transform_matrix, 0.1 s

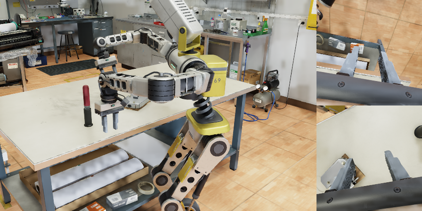R 388 -319 218, -25 30 -92, 90 42 -11, 58. L 421 195 164, 1 0 -100, 86 51 1, 38. Base. Camera 454 1394 730, -18 -91 -37, -98 19 1
right matrix: -0.352 0.902 -0.251 0.388 0.858 0.418 0.300 -0.319 0.376 -0.110 -0.920 0.218; gripper: 0.058
left matrix: -0.511 0.859 0.007 0.421 0.859 0.511 -0.001 0.195 -0.004 0.005 -1.000 0.164; gripper: 0.038
base: 0.000 0.000 0.000

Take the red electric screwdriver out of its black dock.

right matrix: -0.259 0.961 -0.096 0.419 0.955 0.270 0.127 -0.296 0.148 -0.059 -0.987 0.252
left matrix: -0.511 0.859 0.007 0.421 0.859 0.511 -0.001 0.195 -0.005 0.005 -1.000 0.163
